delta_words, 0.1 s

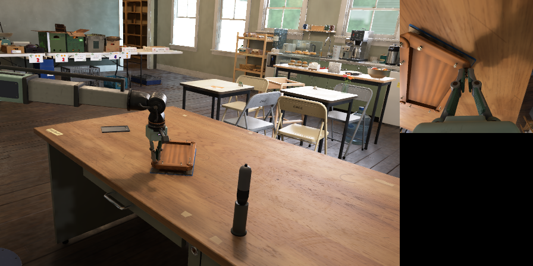R -147 511 1242, -2 99 12, -87 4 -49, 6. Base. Camera 578, 2 31 95, 100 -6 0

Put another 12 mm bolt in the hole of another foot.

R up 2 close 6
